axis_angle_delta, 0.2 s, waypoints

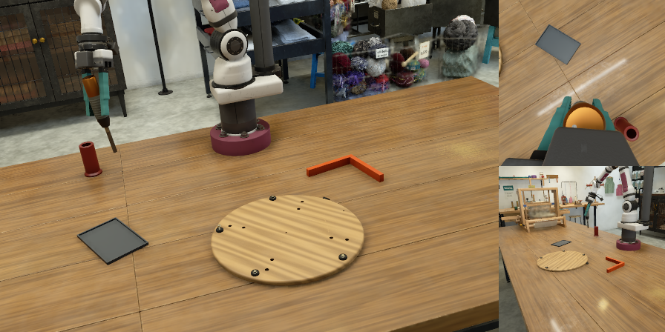R 136 -359 217, 33 -14 -93, -60 -80 -9, 32. Camera 1395 -280 634, -88 19 -45, 25 96 -10

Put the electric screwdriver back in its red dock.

position: -4.6 -2.8 0.5; rotation: -0.23 0.07 -0.97 9.3; gripper: 0.0
